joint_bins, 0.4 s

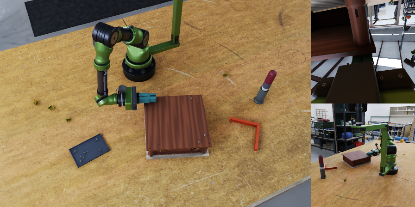R joints 48 44 -4 126 21 117 -34, 271 -40 109, 34 94 -4, -94 34 -3, 6. Camera 943 -341 1097, -53 24 -81, 41 91 1

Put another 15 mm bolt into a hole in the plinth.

128 130 128 127 128 127 127 56
